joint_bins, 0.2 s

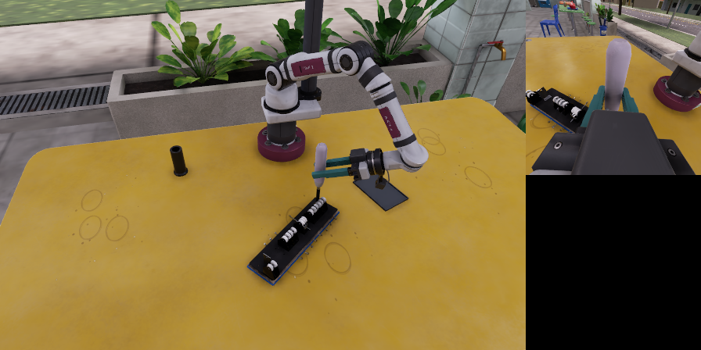R joints -30 56 82 -83 132 107, 318 31 163, -39 -85 -36, -91 42 0, 30. Camera 1053 -237 860, -73 11 -68, 18 98 -2

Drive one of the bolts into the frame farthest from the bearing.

128 128 127 127 129 127 0
